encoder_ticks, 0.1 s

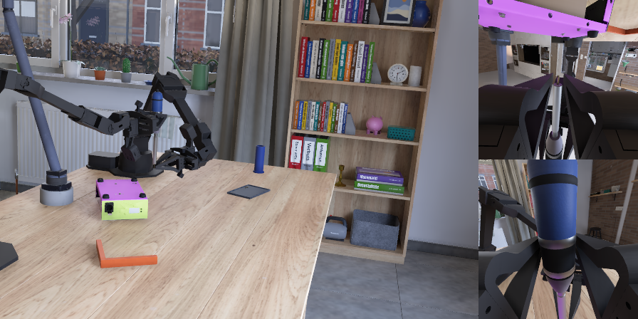R joints 66 13 103 0 -30 0, 306 74 1052, 41 91 8, 91 -41 -1, 34. L joints 33 31 100 84 88 50, 305 70 900, -58 -81 -10, 82 -58 0, 13. Camera 897 -1465 1298, -21 95 -22, 97 23 7
2797,2193,3222,2054,1702,2048,34,2422,2395,3186,3003,3050,2612,13

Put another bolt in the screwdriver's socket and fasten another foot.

2797,2193,3222,2053,1699,2048,29,2412,2394,3176,2986,3054,2607,13
